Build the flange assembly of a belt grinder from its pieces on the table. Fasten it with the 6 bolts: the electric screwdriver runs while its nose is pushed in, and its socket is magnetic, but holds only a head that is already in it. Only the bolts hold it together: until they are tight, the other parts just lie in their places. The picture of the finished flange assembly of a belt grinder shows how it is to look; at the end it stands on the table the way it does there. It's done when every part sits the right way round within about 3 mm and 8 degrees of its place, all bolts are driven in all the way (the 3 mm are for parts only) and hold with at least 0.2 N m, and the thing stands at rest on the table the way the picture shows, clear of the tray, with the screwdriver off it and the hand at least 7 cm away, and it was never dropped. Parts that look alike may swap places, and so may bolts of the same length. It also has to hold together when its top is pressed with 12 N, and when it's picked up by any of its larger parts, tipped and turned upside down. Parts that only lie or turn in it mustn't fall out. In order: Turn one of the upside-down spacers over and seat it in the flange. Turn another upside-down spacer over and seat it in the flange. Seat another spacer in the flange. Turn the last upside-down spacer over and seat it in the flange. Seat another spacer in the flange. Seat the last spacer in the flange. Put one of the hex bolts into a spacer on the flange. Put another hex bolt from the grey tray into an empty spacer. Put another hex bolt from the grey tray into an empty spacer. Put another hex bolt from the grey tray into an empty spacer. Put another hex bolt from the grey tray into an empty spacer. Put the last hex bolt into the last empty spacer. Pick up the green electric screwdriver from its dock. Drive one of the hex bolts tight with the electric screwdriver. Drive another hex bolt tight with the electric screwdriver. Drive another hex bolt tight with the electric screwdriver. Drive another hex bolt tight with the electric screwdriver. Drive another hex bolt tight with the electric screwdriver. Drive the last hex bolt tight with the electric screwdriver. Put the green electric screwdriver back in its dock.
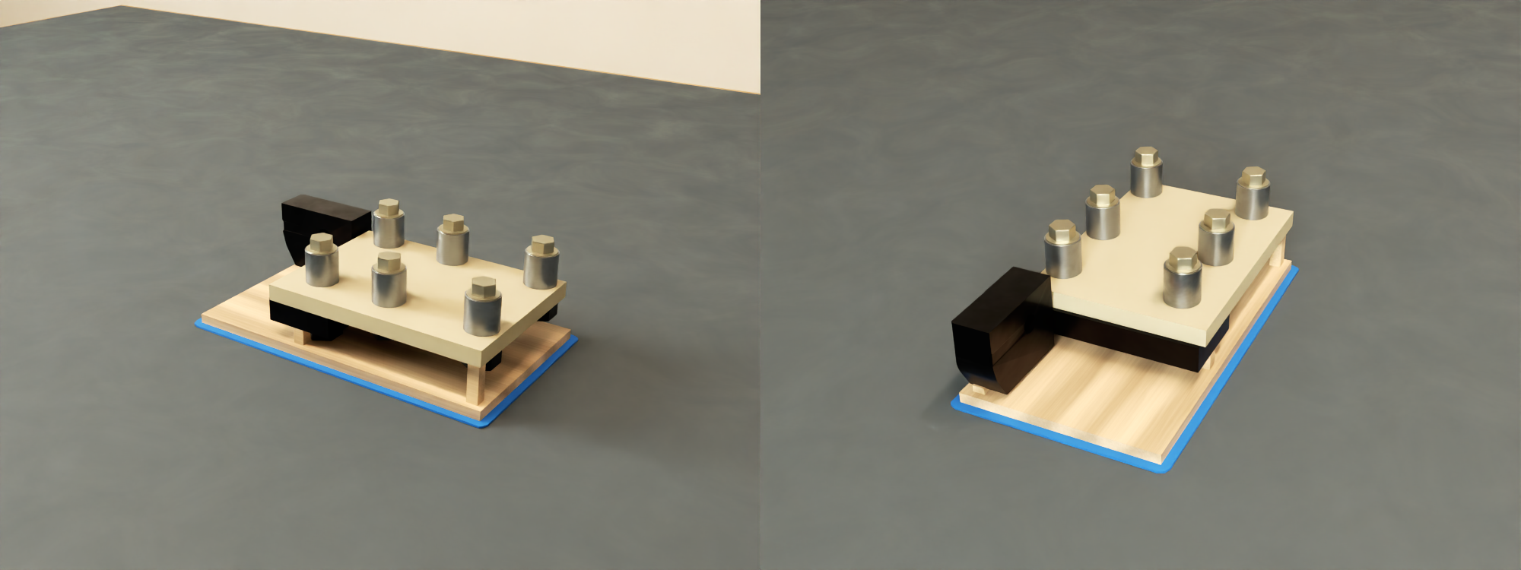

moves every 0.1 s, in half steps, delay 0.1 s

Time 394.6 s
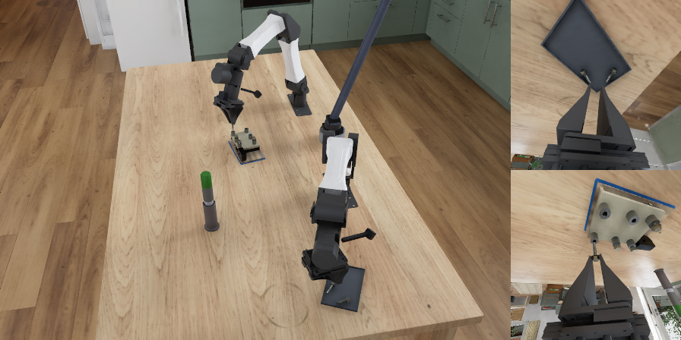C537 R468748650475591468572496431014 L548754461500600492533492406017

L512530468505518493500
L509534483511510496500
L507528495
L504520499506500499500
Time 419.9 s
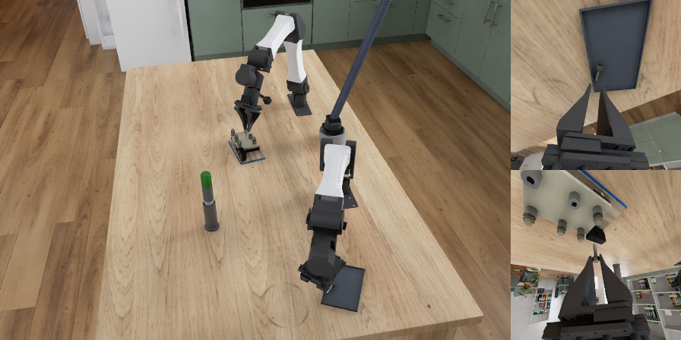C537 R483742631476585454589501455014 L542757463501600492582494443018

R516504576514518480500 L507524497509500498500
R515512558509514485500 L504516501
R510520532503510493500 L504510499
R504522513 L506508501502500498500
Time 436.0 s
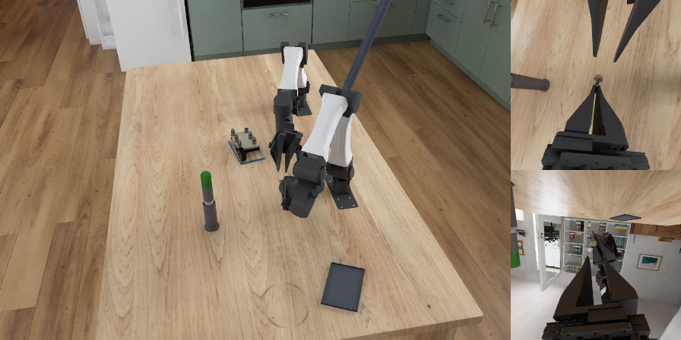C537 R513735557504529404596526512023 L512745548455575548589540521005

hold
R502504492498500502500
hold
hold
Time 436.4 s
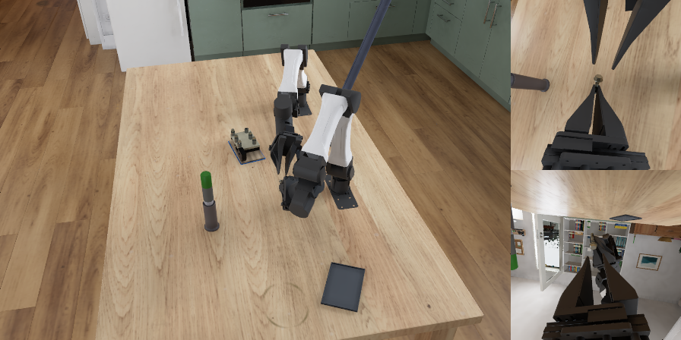C537 R514736556504528404596526512023 L512745548455575548589540521005

hold
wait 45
R496512491
R487520485
R486526479500500500500
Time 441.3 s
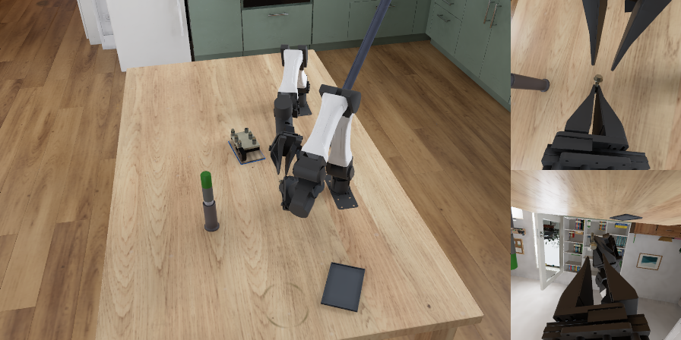C537 R513737556504528404596527511023 L512745548455575548589540521005

R488530479502500500500
R489526484502500500500
R492520488
R494514491
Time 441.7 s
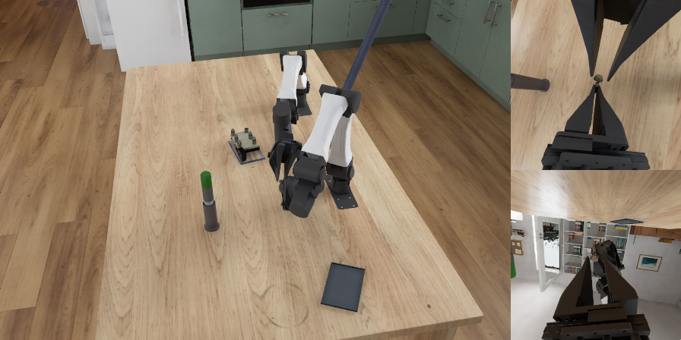C537 R511741552504528404596526511023 L512745548455575548589540521005

hold
hold
R496512499
R496512499502500500486
hold
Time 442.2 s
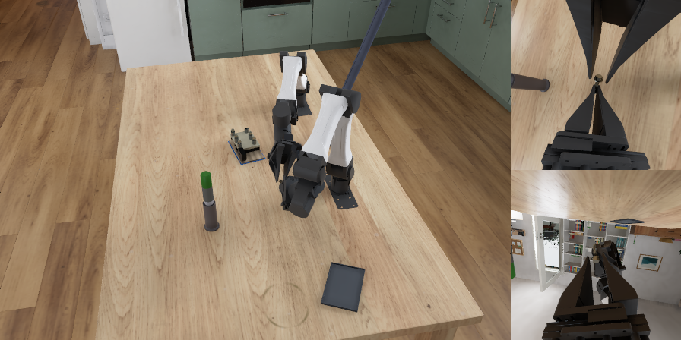C537 R511741552504528404596527511023 L512745548455575548589540521005

hold
hold
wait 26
L497496504500500502515
L497496504500500502513
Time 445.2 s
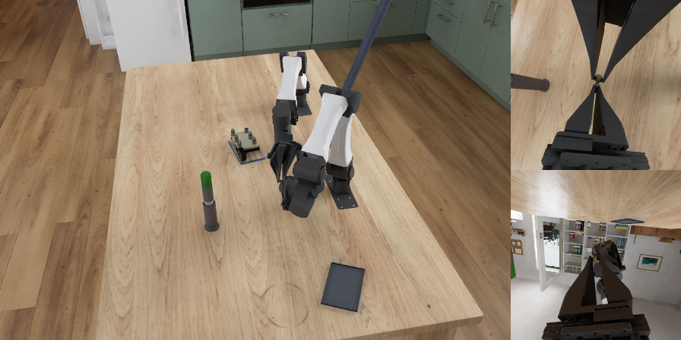C537 R511741552503528404596527511014 L512745548455575548589540521005

hold
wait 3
L501494496
L510488478500500500500
L518482461498502498500
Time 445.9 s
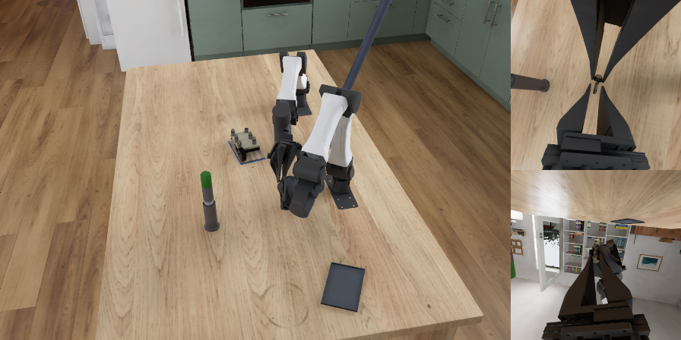C537 R511741552503528404596527511014 L512745548455575548589541521018

L517482456490510498500
R495506505 L510486469482518499500
R489488524504504499500 L501490484480520500500
R478476549507508495500 L498496491482518501500
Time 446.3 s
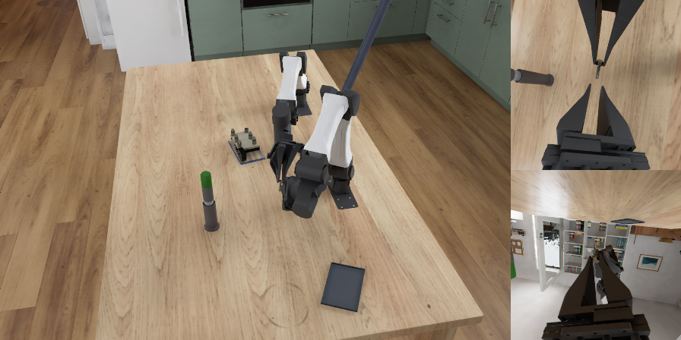C537 R511741553503529404596526511014 L514741541459579545590541510018

R460472570514514492500 L494496497482516501500
R442472576516520489500 L493494495477516502535
R431476582519524487500 L487494493471522503500
R428484590521526488500 L483494493467526504500
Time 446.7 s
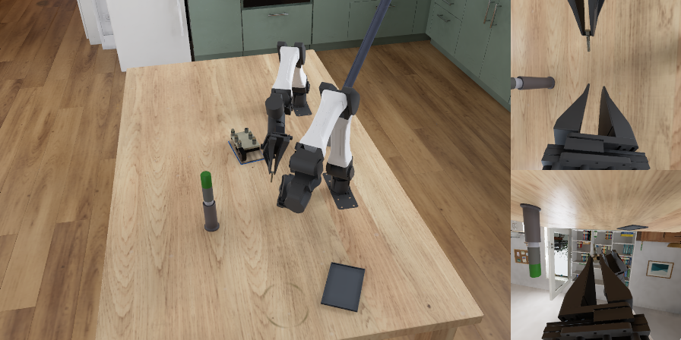C537 R503740564496539408598520504014 L514741541463583541591542497034

R432492597523526486500 L481496492467528504500
R438496600525526485500 L480496490466528506500
R445498605525526485500 L476496489464528505500
R452498613523528484500 L474494489464528505500
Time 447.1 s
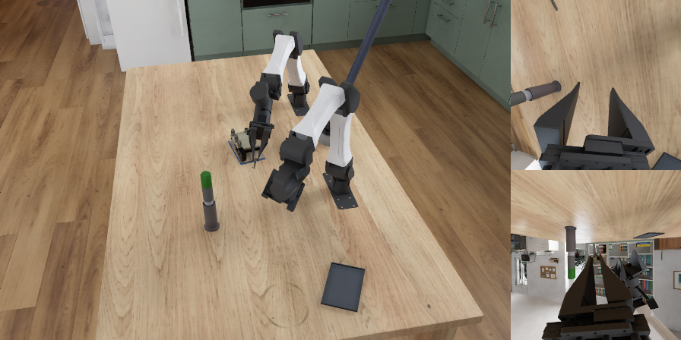C537 R490740582486554417599511490014 L510741540467590530587541473053

R459498618523528484500 L472492488464526507500
R463498617521528484500 L472490488466526508500
R469496618521528484500 L467488490464526509500
R477496620521528484500 L465488491464526509500
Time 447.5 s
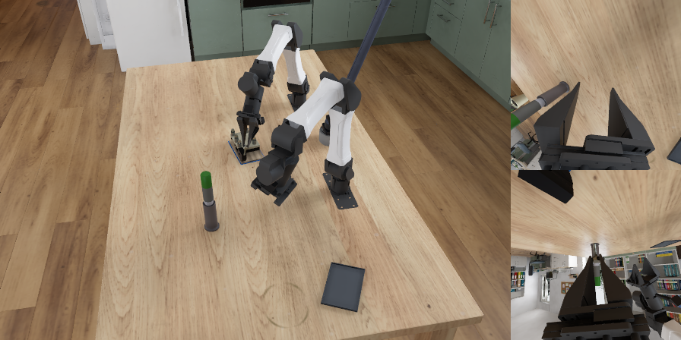C537 R481741606478569432596503472014 L504741538468594514578534448053

R485496621521528484500 L463488491466526510500
R491498622522528482500 L463490493466524510500
R499498622522530482500 L460488494466524510500
R505496621521528484500 L458484498465524512500
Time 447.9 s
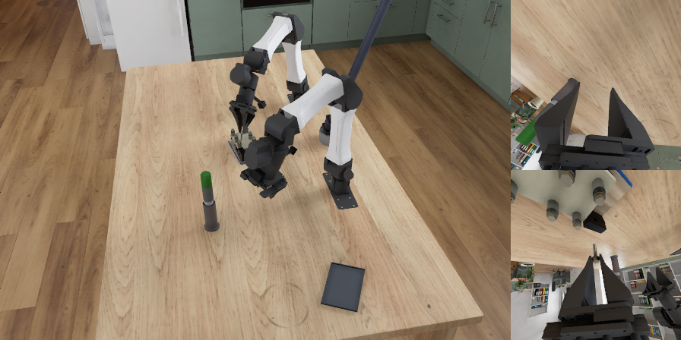C537 R478741626476580445590498457014 L498740537464593501568526432053

R510498616521526486500 L459484500467524512500
R512502608519526485500 L457484502467524514500
R514510594517524487500 L454484505467522514500
R515516578512520488500 L451482509469522514500
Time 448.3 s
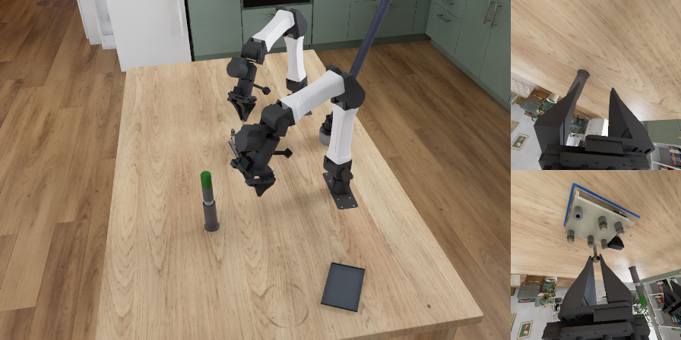C537 R480742647476589461581496442014 L489737537456589487555515418053

R509522551507512493500 L453480511468520516500
R503524525502508498500 L449480511470520517500
R500522508500504500500 L438488502475516513500
R499516504500502500500 L432496493482510511500
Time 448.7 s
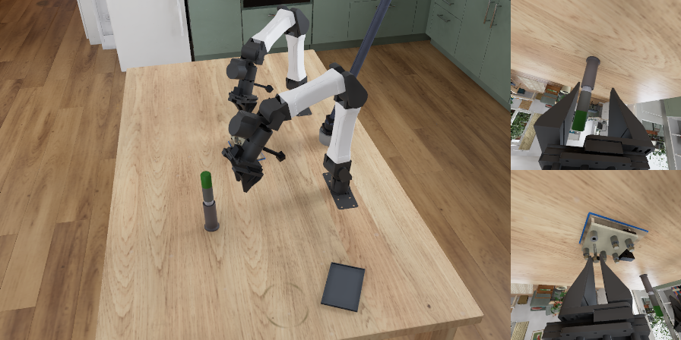C537 R481747655478592467577496436014 L479734539445580477543503410053

L439506488
L454506487
L470504488498502502500
R500502500 L479500492
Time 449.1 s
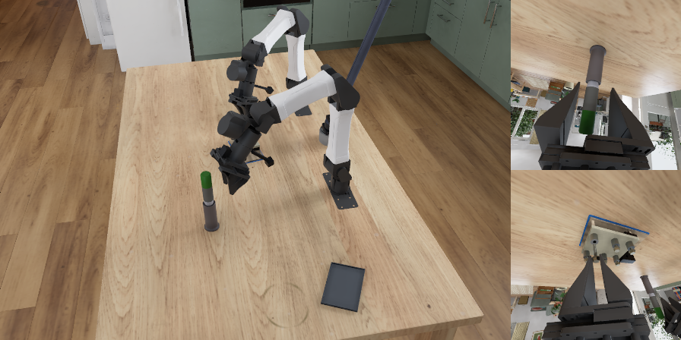C537 R482748655478592467577496436014 L470735537442577474540500409053

hold
hold
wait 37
L489498496
R500506500500502500500 L475502491500502502500
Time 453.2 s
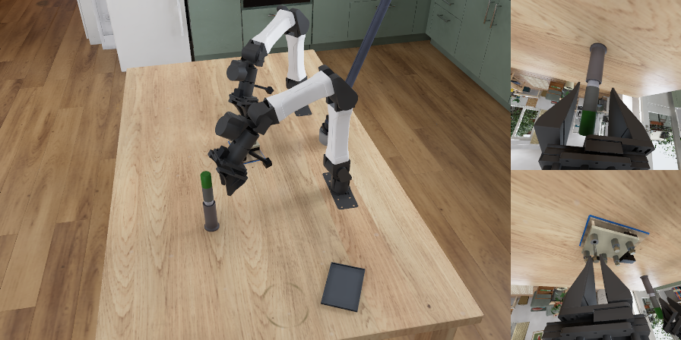C537 R482748655478592467577496436014 L469735536442577474540500408053

R500510498498504500500 L464504487
R500512500 L460504488500502500500
R500512500 L460502484500502498500
R500510500 L460500484
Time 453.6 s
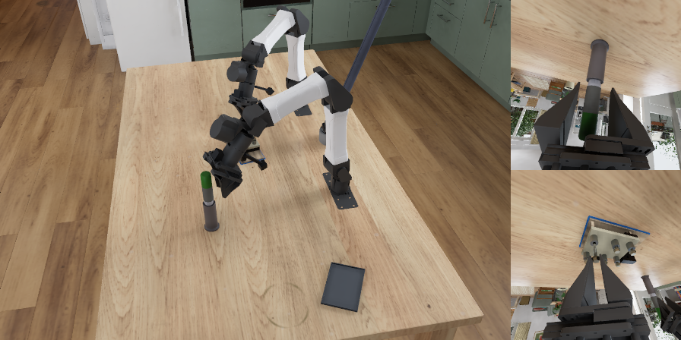C537 R482749655478592467576495435014 L464736535442577475540500408053

R498508498 L460500486
R498508498 L468504486500500498500
R500510500 L473506491500500498500
R500510500 L483506493
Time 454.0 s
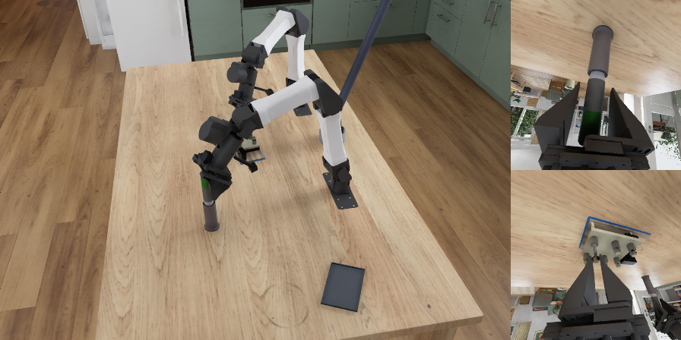C537 R482750655477591466576495435014 L457736532442577475539500408053

L491504494
hold
hold
L498502500500500498460
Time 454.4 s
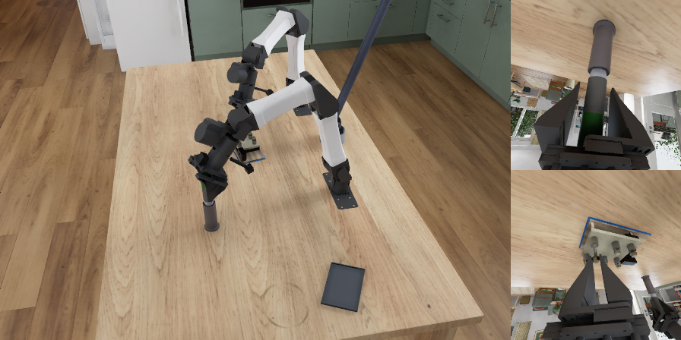C537 R482750655477591466576495435014 L455736531442577475540500408053

L498502498500500498460
L498502498500500498461
hold
hold
hold
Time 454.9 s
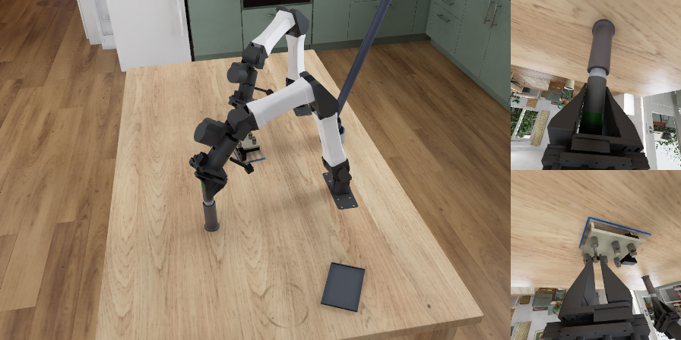C537 R482750655477591466576495435014 L455736531442578475540500408032

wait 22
R500508502
R500516502
R502524502502500498500
R502526502
R500524502
R500522502
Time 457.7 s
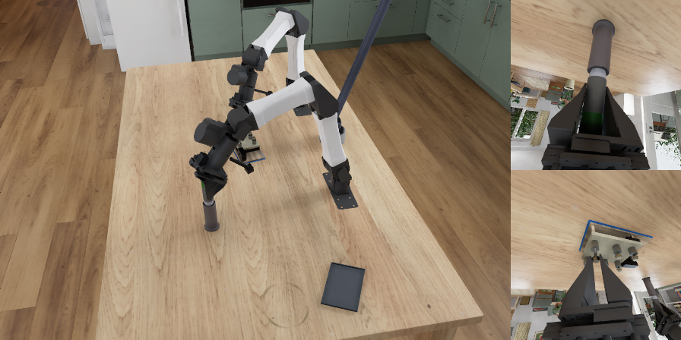C537 R482753655477591467576495435014 L455736531442578475540500408032

R500520502
R502516502
hold
hold
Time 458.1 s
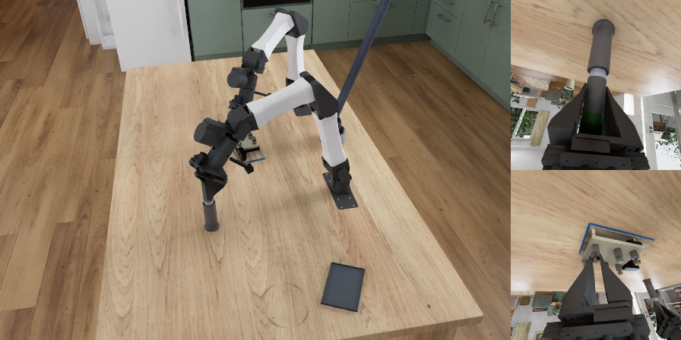C537 R482755655477591466576495435014 L455736531442578475540500408032

hold
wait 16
R500510502500500498514
R500510502500500498509
hold
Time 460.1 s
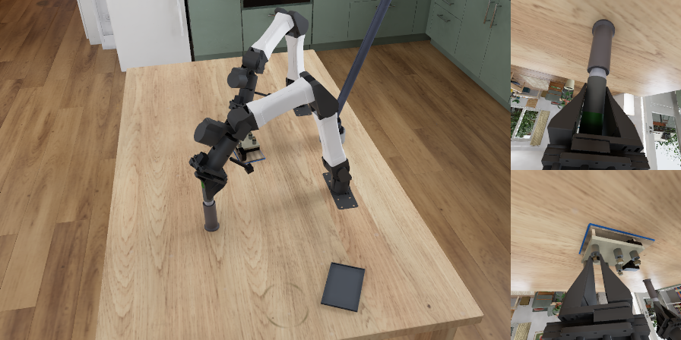C537 R482755655477591466576495435014 L455736531442578475540500408032

hold
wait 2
R500494502500500500500
R500464502498500502500
R505434507495498503500
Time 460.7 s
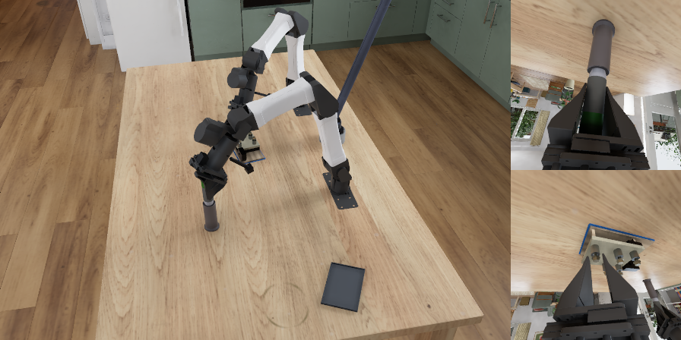C537 R482755655478592467576495435023 L455736531442578475540500408032

R511414518490498508500
R520410532484496511500
R530410543481496515500
R540418555479496516500
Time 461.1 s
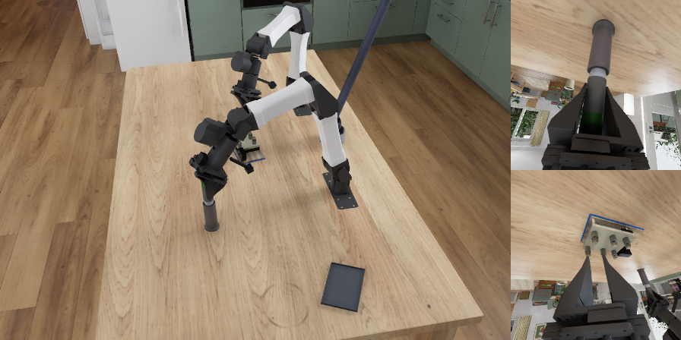C537 R484740659474588460577494437023 L455736531442578475540500408032

R553430565479496516500
R558444570480494517500
R558456568482494517500
R550470559485494515500
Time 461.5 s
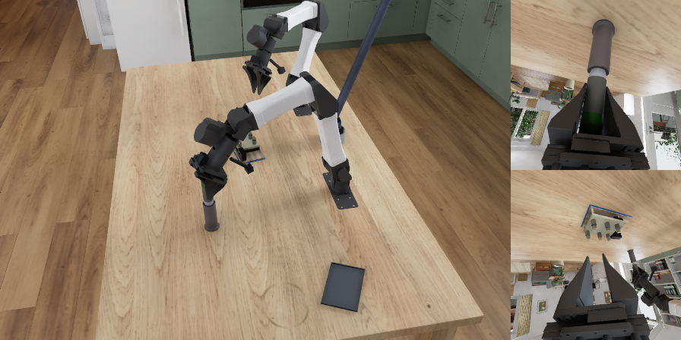C537 R493725670464576446580495440023 L455736531442578475540500408032

R540484546488496512500
R528494532493498507500
R520500522497498504500
R512502512
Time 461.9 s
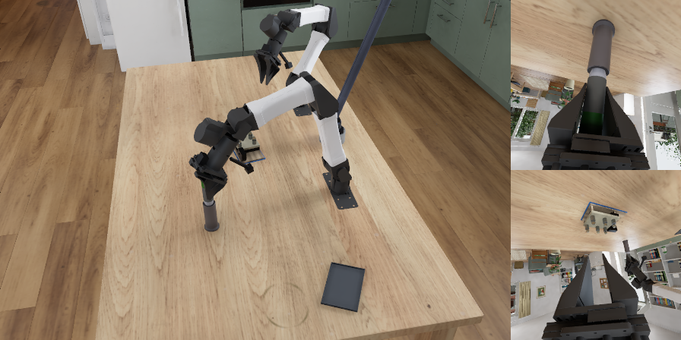C537 R500721678459568439581497442023 L455736531442578475540500408032

hold
R505506505500500498500
hold
hold
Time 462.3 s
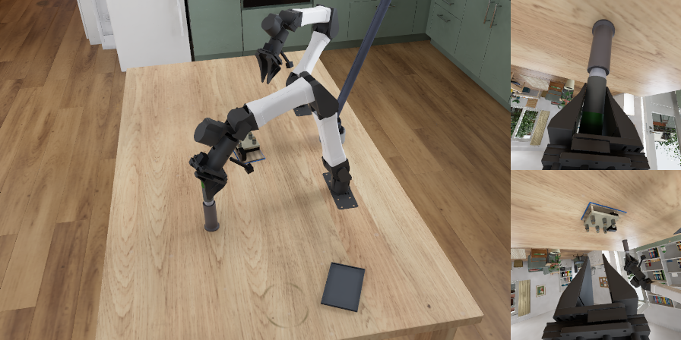C537 R500720679459567439581497442023 L455736531442578475540500408032

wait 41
L494488499500500500500
L490462498499500504500
L487432495498498508500
L483406495
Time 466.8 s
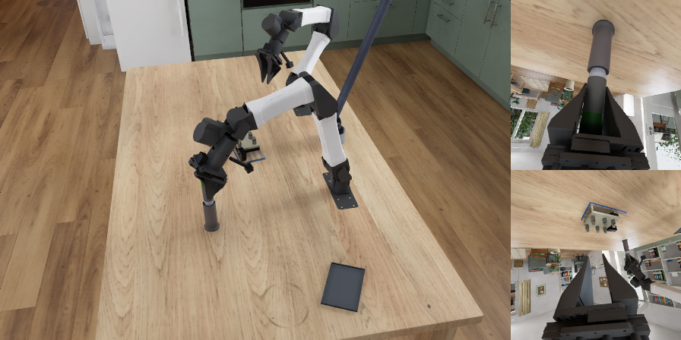C537 R500720679459567439581497442023 L455735531443578475540500408032

L481392494495500513500
L485388495
L485394501496502511500
L483400515500506510500
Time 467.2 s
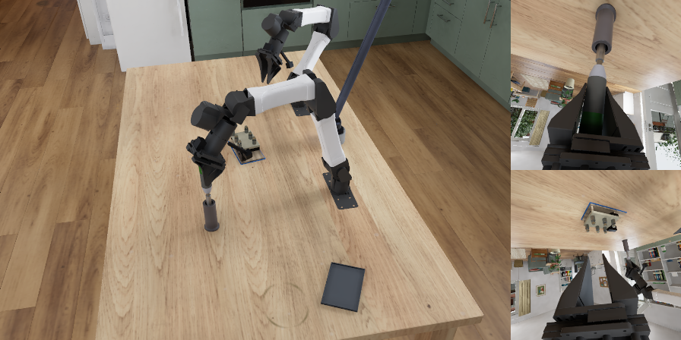C537 R500721679459567439581497442023 L455719531443578475540500408032

L480414541504514513500
L480432573508526514500
L481452600512534512500
L484466613516536511500
